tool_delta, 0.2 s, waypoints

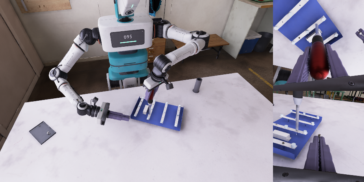R -79 714 545, 96 26 -9, -9 0 -100, 2. L 52 609 616, -18 96 21, -76 0 -65, 35. Base. Camera 801, -2 68 74, 100 4 0

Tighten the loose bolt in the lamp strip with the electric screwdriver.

R500500500500500500498 L503499505500501500490
